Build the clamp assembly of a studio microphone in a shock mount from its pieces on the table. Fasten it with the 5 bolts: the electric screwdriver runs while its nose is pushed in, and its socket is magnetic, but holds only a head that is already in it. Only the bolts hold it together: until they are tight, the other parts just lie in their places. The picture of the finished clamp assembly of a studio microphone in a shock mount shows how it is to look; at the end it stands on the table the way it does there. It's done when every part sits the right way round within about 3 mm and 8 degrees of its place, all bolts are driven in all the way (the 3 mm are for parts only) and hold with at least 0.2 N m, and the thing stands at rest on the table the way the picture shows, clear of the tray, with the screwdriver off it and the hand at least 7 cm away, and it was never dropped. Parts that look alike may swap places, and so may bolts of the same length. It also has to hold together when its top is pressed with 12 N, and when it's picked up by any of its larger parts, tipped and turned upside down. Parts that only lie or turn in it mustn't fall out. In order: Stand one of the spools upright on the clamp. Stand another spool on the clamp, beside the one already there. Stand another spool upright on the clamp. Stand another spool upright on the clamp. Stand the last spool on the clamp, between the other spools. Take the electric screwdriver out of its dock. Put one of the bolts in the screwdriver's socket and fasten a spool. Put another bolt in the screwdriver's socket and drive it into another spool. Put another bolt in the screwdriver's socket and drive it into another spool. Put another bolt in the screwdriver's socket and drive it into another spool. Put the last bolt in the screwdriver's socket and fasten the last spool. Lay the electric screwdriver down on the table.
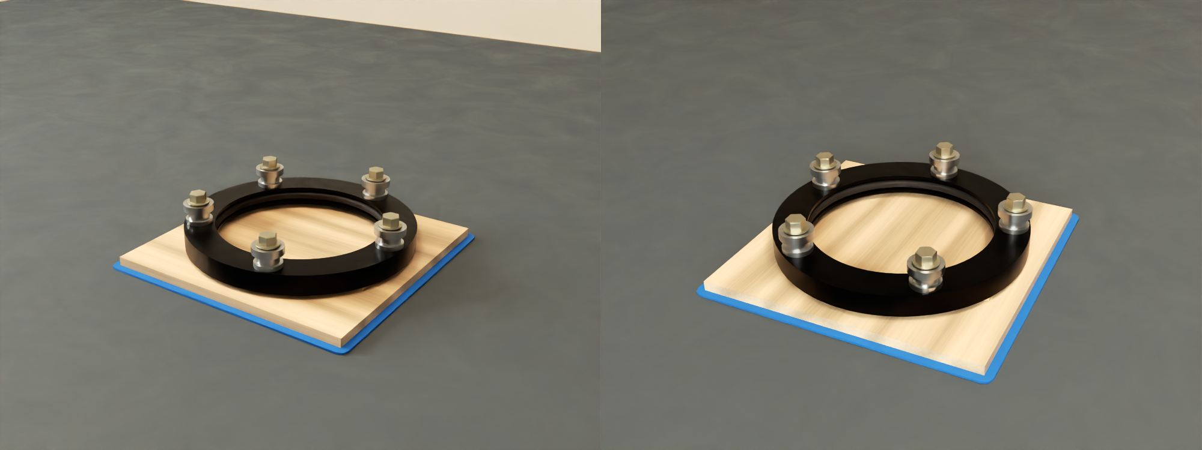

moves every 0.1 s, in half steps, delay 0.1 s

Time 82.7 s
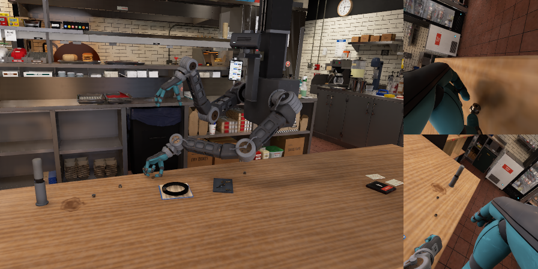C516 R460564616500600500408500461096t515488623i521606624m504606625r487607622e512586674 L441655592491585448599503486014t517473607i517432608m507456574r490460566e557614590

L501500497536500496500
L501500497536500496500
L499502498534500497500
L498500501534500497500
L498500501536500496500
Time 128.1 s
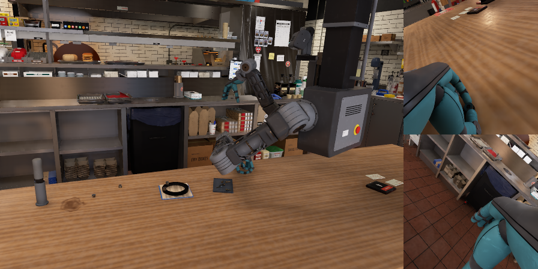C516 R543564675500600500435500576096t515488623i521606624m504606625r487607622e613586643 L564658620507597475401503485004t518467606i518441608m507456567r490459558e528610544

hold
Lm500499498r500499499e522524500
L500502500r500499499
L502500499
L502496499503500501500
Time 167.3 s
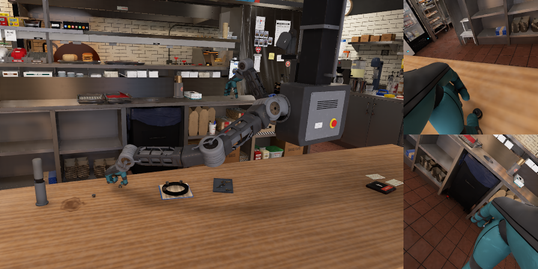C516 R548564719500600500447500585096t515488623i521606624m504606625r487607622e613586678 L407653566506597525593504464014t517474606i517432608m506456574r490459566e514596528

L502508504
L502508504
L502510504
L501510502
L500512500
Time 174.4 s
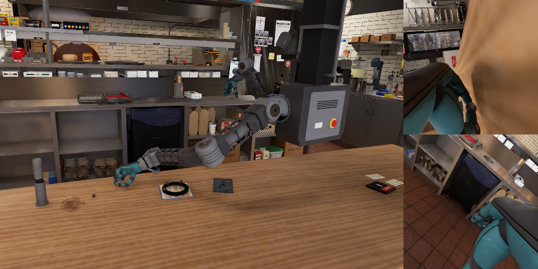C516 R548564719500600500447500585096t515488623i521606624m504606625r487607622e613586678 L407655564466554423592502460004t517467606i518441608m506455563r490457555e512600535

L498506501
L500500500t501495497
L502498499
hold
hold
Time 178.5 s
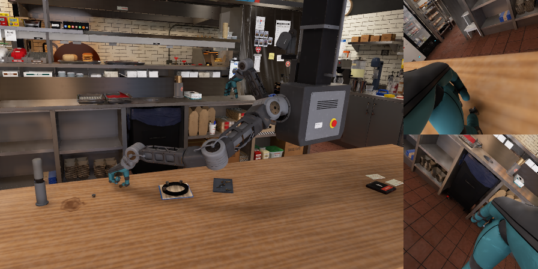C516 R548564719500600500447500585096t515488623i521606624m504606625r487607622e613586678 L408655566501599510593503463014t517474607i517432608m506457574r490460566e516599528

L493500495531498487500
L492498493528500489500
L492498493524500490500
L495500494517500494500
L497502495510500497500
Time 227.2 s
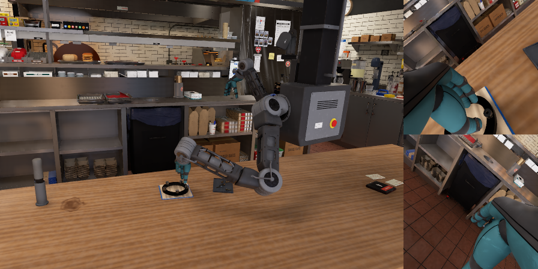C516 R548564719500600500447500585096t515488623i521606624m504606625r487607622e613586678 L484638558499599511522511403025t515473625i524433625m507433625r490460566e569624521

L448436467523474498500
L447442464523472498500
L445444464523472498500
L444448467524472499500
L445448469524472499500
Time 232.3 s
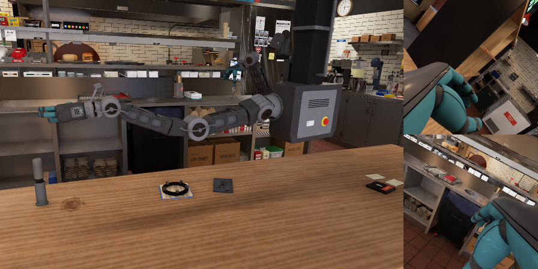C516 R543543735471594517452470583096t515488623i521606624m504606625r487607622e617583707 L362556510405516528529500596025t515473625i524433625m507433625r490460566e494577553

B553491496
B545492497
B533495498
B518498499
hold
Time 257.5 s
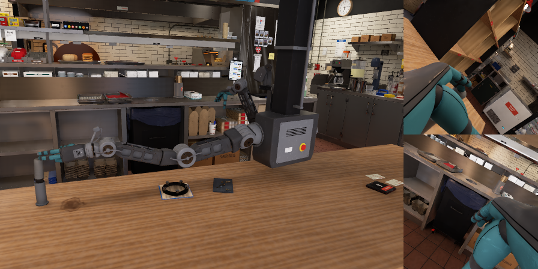C516 R534586761471594517453470583096t515488623i521606624m504606625r487607622e607625732 L348605538405515529529501596096t515512623i524394624m506394626r490460566e482620580

L504508503
L504508505m497502500
L506508504m497502500
L508508503
L508508503
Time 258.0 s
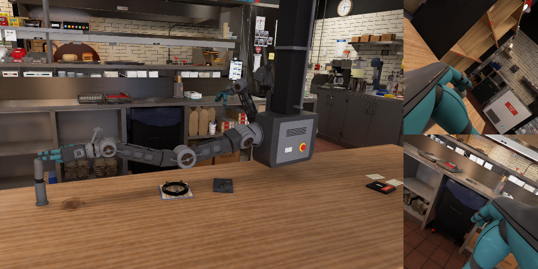C516 R534586761471594517453470583096t515488623i521606624m504606625r487607622e607625732 L348605538405515529529501596096t515512623i524394624m507393625r490460566e483621581

L508508503
L508508503
L508508503
hold
Lm496503500
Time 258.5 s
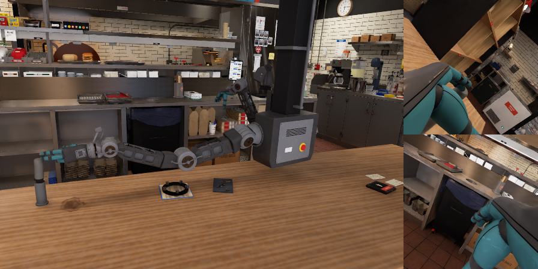C516 R534586761471594517453470583096t515488623i521606624m504606625r487607622e607625732 L350605538405515529529501596096t515512623i524394624m507393625r490460566e483624581

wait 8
Lm496502501
hold
hold
hold
hold
hold
hold
Lm496502500
hold
Lm497501499
hold
hold
hold
hold
hold
Lm496502501
hold
hold
hold
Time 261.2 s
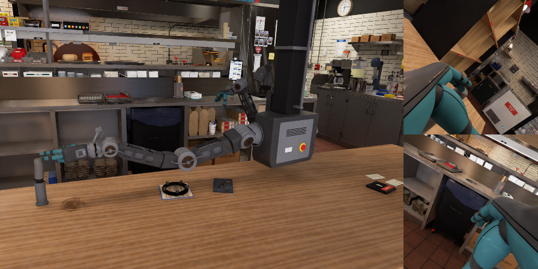C516 R534586761471594517453470583096t515488623i521606624m504606625r487607622e607625732 L350605538405515529529501596096t515512623i524394624m506394625r490460566e483625581

hold
hold
hold
hold
hold
Lm497501500
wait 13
L501508502
L501506502
L501502502
L501498502
L499494503
L499492498m498502500
L501490493m499502500
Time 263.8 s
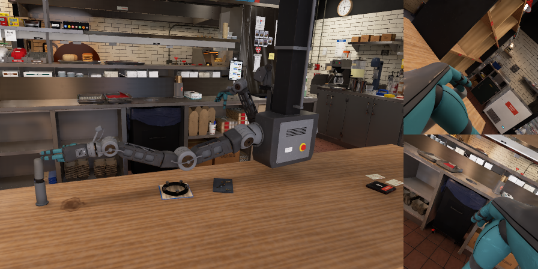C516 R534586761471594517453470583096t515488623i521606624m504606625r487607622e607625732 L350605539405515529529500596096t515512623i524394624m504393625r490460566e483624581

L500492487501498502500m500501500
L501498479501496502500m502499500
L502502477501496502500m503499500
L502500477m502499500
L499506480501498502500
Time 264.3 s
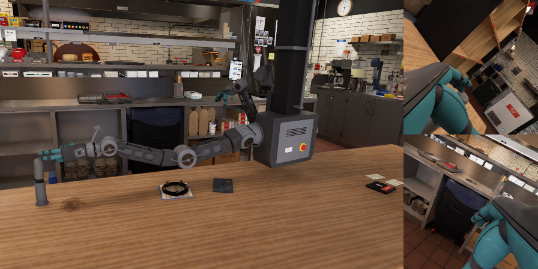C516 R534586761471594517453470583096t515488623i521606624m504606625r487607622e607625732 L350603535405514527527500596096t515512623i524394624m505394625r490460566e483621580

L497512486501498502500
L496518491
L493524495
L494524496
L496522497
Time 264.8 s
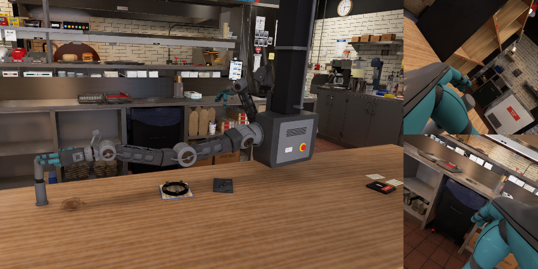C516 R534586761471594517453470583096t515488623i521606624m504606625r487607622e607625732 L349607531404513526526500597096t515512623i524394624m506394625r490460566e483617579

L499518498
L500516500
L498514501
L498510501
L498504501
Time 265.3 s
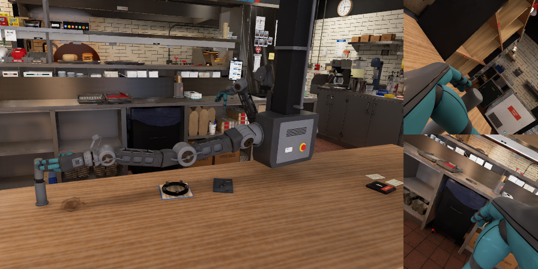C516 R534586761471594517453470583096t515488623i521606624m504606625r487607622e607625732 L348612531404513526526500597096t515512623i524394624m506394625r490460566e483617579

hold
hold
hold
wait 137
L499502498497500499500
L499502498495500498500
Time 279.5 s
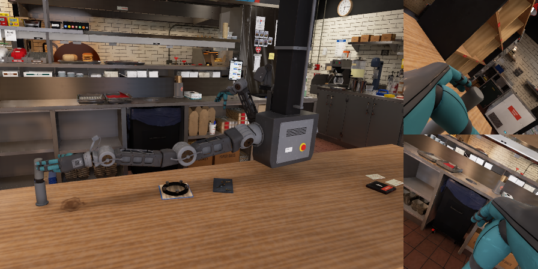C516 R534586761471594517453470583096t515488623i521606624m504606625r487607622e607625732 L348613531404513526526500597096t515512623i524394624m506394625r490460566e482617579

L499502498492500497500
L499502498489500496500
L497502499492500497500
L498502501495500498500
L498500501
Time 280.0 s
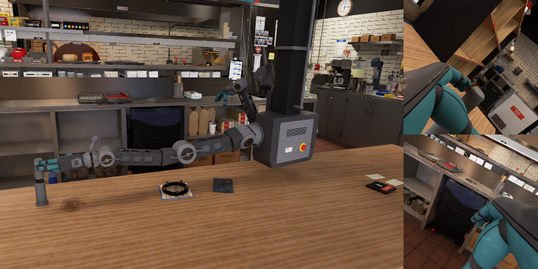C516 R534586761471594517453470583096t515488623i521606624m504606625r487607622e607625732 L348614530405517525526506596096t515512623i524394624m506394625r490460566e482614578

L498502501
L498500501
hold
L501498502
L502500504
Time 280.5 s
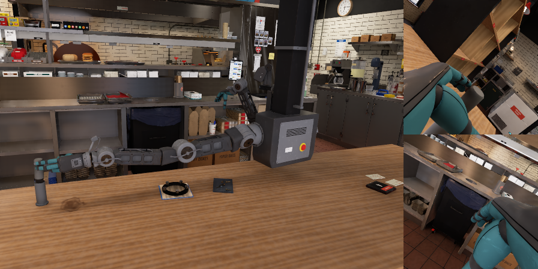C516 R534586761471594517453470583096t515488623i521606624m504606625r487607622e607625732 L347614531405518525526507596096t515512623i524394624m506394625r490460566e482613578

L501502506
L503502505
L503502505
L504498505
L504500505500502500500
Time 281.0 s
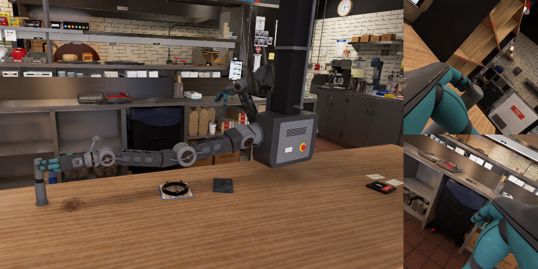C516 R534586761471594517453470583096t515488623i521606624m504606625r487607622e607625732 L348614532405518525526507596096t515512623i524394624m506394625r490460566e483619579

L503500505
hold
hold
L501500502
hold
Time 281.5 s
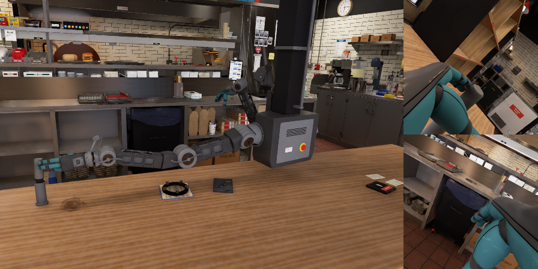C516 R534586761471594517453470583096t515488623i521606624m504606625r487607622e607625732 L348614533405518525527507596096t515512623i524394624m506394625r490460566e483620579

hold
hold
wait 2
Li499501501
hold
hold
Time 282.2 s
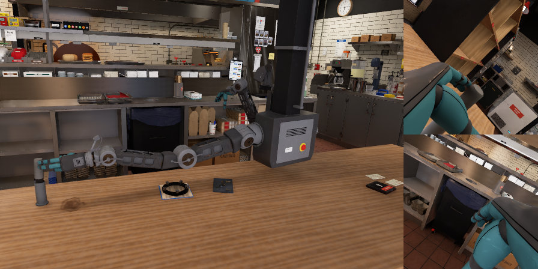C516 R534586761471594517453470583096t515488623i521606624m504606625r487607622e607625732 L349614533405518525527507596096t515512623i524393624m506394625r490460566e483621579

hold
Li501499500
hold
Li501498499
Li500499500
hold
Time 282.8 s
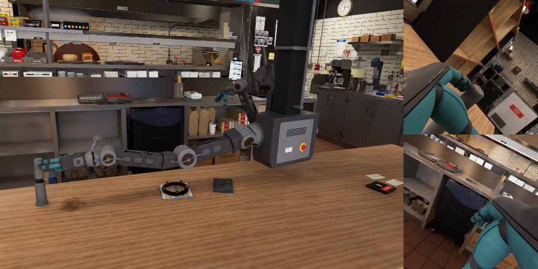C516 R534586761471594517453470583096t515488623i521606624m504606625r487607622e607625732 L349614533405518525527507596096t515512623i524394624m506394625r490460566e483621579

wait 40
L501500497
L502500495
L501500493499498498500
L499500494
L498500496
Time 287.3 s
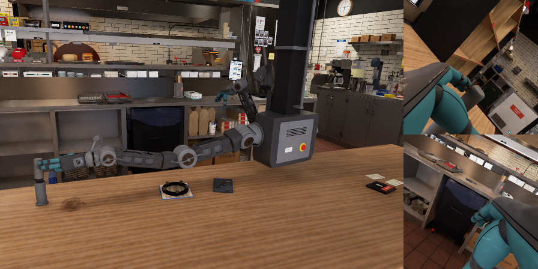C516 R534586761471594517453470583096t515488623i521606624m504606625r487607622e607625732 L349614532405518525526507596096t515512623i524394624m506394625r490460566e483620579

L498500496
L496500497
L495500498
L493500499
L493500499
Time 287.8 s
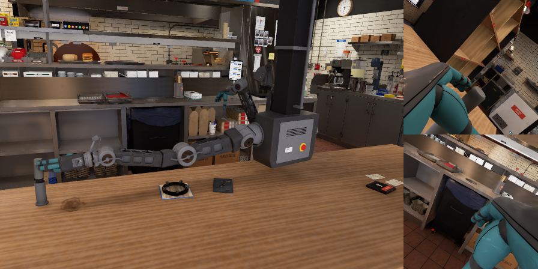C516 R534586761471594517453470583096t515488623i521606624m504606625r487607622e607625732 L348614531405519524526507596096t515512623i524394624m506394625r490460566e482617579

L496500500
L497500504
L499502507500502500500
L501502506
L501500506
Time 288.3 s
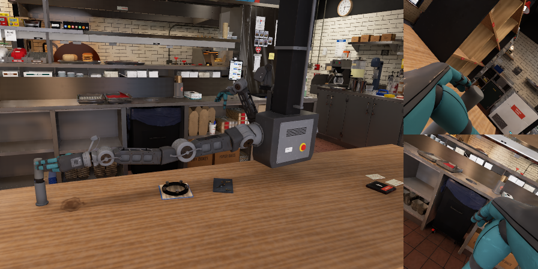C516 R534586761471594517453470583096t515488623i521606624m504606625r487607622e607625732 L347614532405518525527507596096t515512623i524394624m506394625r490460566e482613579

L499498507
L496500506
L496500506500502500500
L499500507i500502501
L500502509
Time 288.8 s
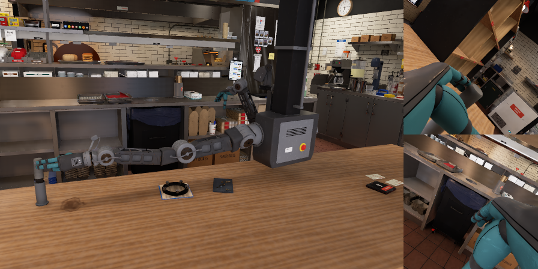C516 R534586761471594517453470583096t515488623i521606624m504606625r487607622e607625732 L347614533405518526527507596096t515512623i524392624m506393625r490460566e482614579

L500502509
L497502508i500505502
L496502511500502500500m501503501
L498502510i500506502m501504501
L500502509i500506502
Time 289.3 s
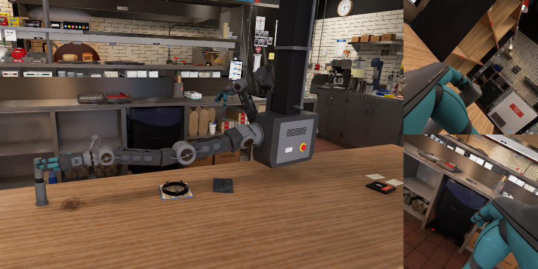C516 R534586761471594517453470583096t515488623i521606624m504606625r487607622e607625732 L346614534405518526528507596096t515512623i524391623m506391625r490460566e482616580

Li500506502m500504501
Li500506502m500504501
Lm500504501
Li499506502
Li499506502
Li499506502m500504500
Li499506502
Li499506502m499504500
Li499506502
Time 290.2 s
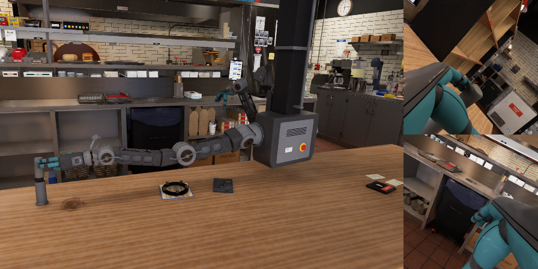C516 R534586761471594517453470583096t515488623i521606624m504606625r487607622e607625732 L346613535405518526528507596096t515512623i524394624m506394625r490460566e482617580

hold
Lm500503501
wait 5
Li500504501m500502500
hold
hold
Lm500502501
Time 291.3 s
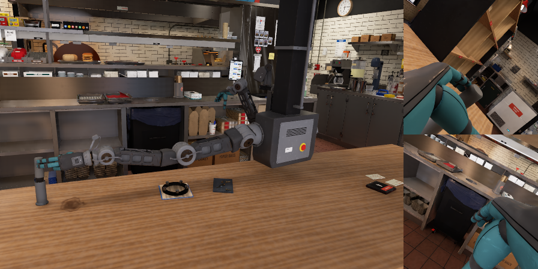C516 R534586761471594517453470583096t515488623i521606624m504606625r487607622e607625732 L346613535405518526528507596096t515512623i524394624m506394625r490460566e482617580

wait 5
Li499506502
Li499507502
Li499508502
Li499509502
Li499509502
Li499509502
Li499510503m501501500
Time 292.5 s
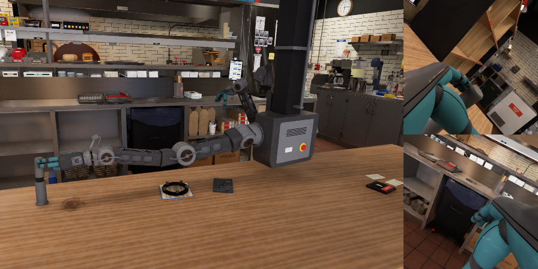C516 R534586761471594517453470583096t515488623i521606624m504606625r487607622e607625732 L346613535405518526528507596096t515512623i523396624m506395626r490460566e482617580

Li499510503
Li499512503
Lm500499499
hold
Lm499498500
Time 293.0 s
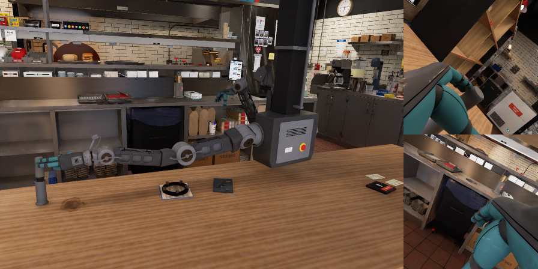C516 R534586761471594517453470583096t515488623i521606624m504606625r487607622e607625732 L346613535405518526528508596096t515512623i524400626m507395625r490460566e482617580

hold
hold
hold
Li499508502
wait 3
Li498508501
Li498507501
Li499506501
hold
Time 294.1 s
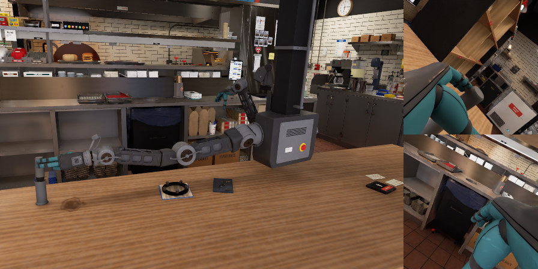C516 R534586761471594517453470583096t515488623i521606624m504606625r487607622e607625732 L346613535405518526528508596096t515512623i523399625m506393626r490460566e482617580

hold
Li499508502
Li499509502
hold
Li499510502
Li499510502
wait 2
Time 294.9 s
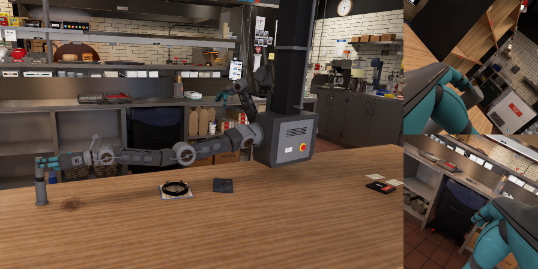C516 R534586761471594517453470583096t515488623i521606624m504606625r487607622e607625732 L346613535405518526528508596096t515512623i524399626m506393626r490460566e482617580

Li498509502
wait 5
Li499509502
hold
hold
hold
hold
Li499508502
hold
Li499508501
Li499508501
Li499506501
hold
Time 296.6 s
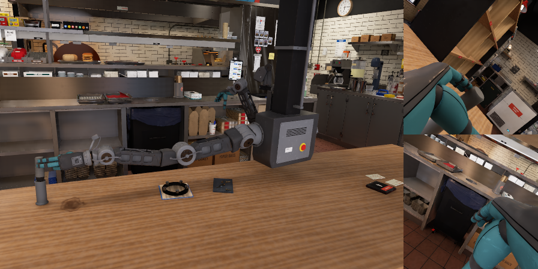C516 R534586761471594517453470583096t515488623i521606624m504606625r487607622e607625732 L346613535405518526528508596096t515512623i523400626m506393626r490460566e482617580

Li499508502
Li499508502
Li499509502
Li499509502
hold
Li499509502
hold
Li499509502
Li499509502
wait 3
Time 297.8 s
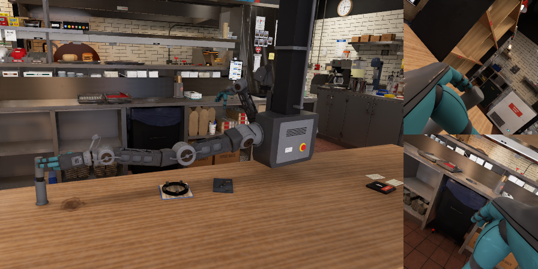C516 R534586761471594517453470583096t515488623i521606624m504606625r487607622e607625732 L346613535405518526528508596096t515512623i523399626m506393626r490460566e482617580

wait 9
Li499508502
hold
Li499508501
Li499507501
hold
hold
Li499508502
Li498509502
hold
Li499510502
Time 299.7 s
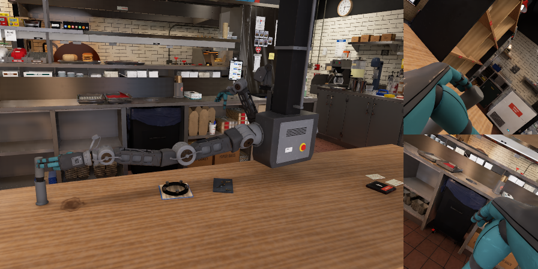C516 R534586761471594517453470583096t515488623i521606624m504606625r487607622e607625732 L346613535405518526528508596096t515512623i523399625m506393626r490460566e482617580

Li499510502
hold
hold
hold
hold
hold
Li499509502
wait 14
L501506506
L499506507
L499504507
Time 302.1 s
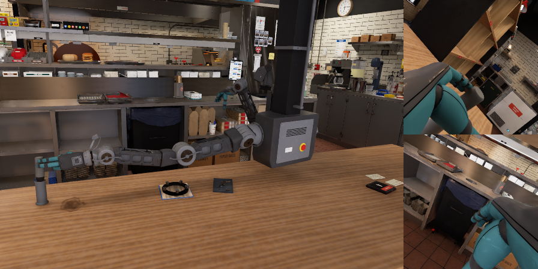C516 R534586761471594517453470583096t515488623i521606624m504606625r487607622e607625732 L346613535405518526528508596096t515512623i523400626m506393626r490460566e482617580

hold
L501504506501502497500
L500502509
L501502511
L501502511i500508502
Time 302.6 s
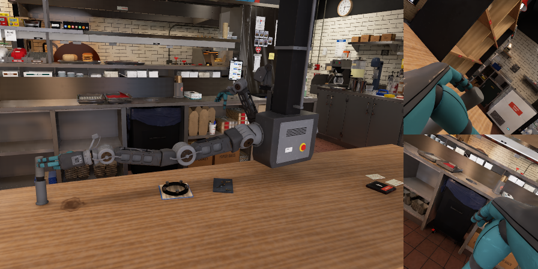C516 R534586761471594517453470583096t515488623i521606624m504606625r487607622e607625732 L346613536406519527529507596096t515512623i523401626m506393626r490460566e482617580

L502502508500502500500
L503502505i500507501
L503502505
L502500508i499505501
L500500509
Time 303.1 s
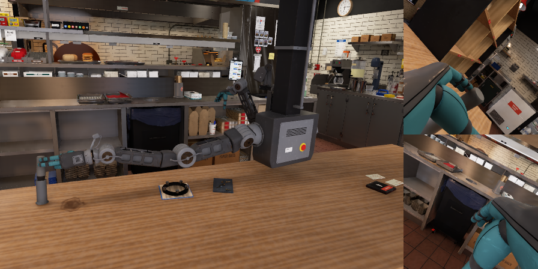C516 R534586761471594517453470583096t515488623i521606624m504606625r487607622e607625732 L347613537406519527529507595096t515512623i523402626m506393626r490460566e482620581

hold
L500500504i500506501
hold
hold
hold
hold
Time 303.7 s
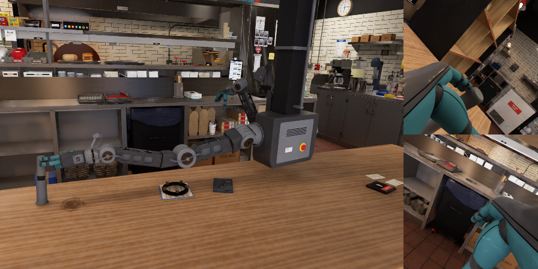C516 R534586761471594517453470583096t515488623i521606624m504606625r487607622e607625732 L347613538406519527529507595096t515512623i523400626m506393626r490460566e482621581

hold
Li500506502
hold
Li500507501
Li500507501
Li501504501
hold
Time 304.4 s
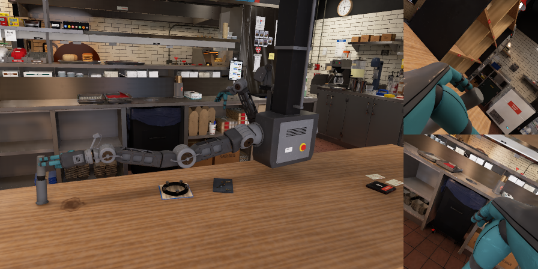C516 R534586761471594517453470583096t515488623i521606624m504606625r487607622e607625732 L347613538406519528529507595096t515512623i523401626m506393626r490460566e482621581

hold
hold
Li500506501
hold
Li500505501
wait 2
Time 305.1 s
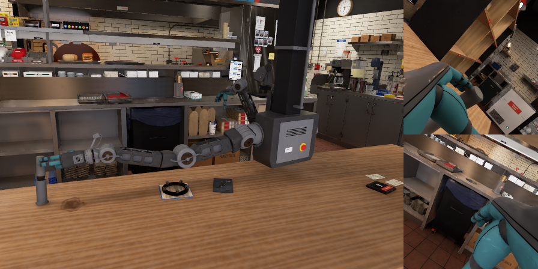C516 R534586761471594517453470583096t515488623i521606624m504606625r487607622e607625732 L347613538406519528529507595096t515512623i524398625m506393626r490460566e482621581

Li500507502
hold
Li499508502
hold
hold
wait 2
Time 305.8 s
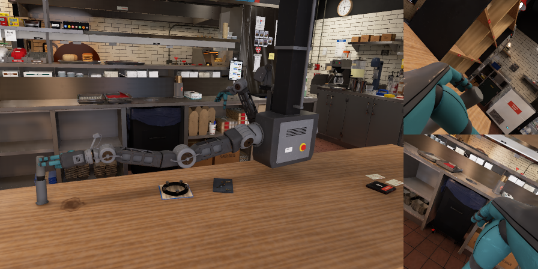C516 R534586761471594517453470583096t515488623i521606624m504606625r487607622e607625732 L347613538406519527529507595096t515512623i523399626m506393626r490460566e482621581

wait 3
Li500507501
hold
hold
Li500507502
Li500509502
Li500508502
hold
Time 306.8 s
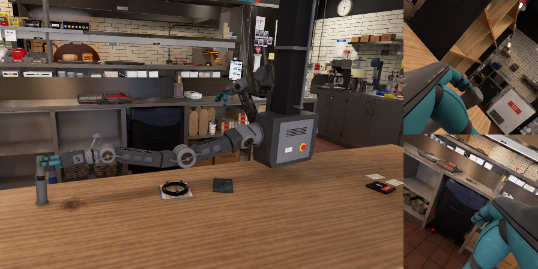C516 R534586761471594517453470583096t515488623i521606624m504606625r487607622e607625732 L347613538406519527529507595096t515512623i523400626m506393626r490460566e482621581

hold
Li500505501
hold
hold
Li500505501
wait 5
Li500505501
hold
hold
hold
hold
Li499506501
Li499507501
hold
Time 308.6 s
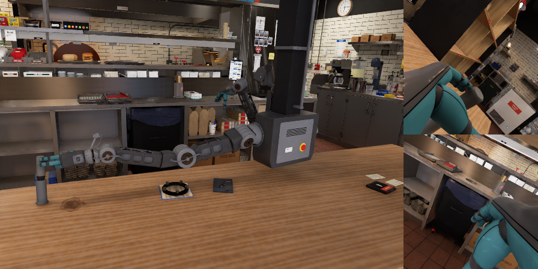C516 R534586761471594517453470583096t515488623i521606624m504606625r487607622e607625732 L347613538406519528529507595096t515512623i523400626m506393626r490460566e482621581

Li500508502
Li500509502
hold
Li500507502
Li500506501
Li500505501
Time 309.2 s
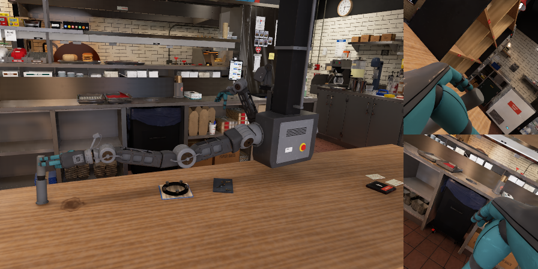C516 R534586761471594517453470583096t515488623i521606624m504606625r487607622e607625732 L347613538406519527529507595096t515512623i523403627m506393626r490460566e482621581

Li500505501
Li499503501
hold
Li499505501
Li500505501
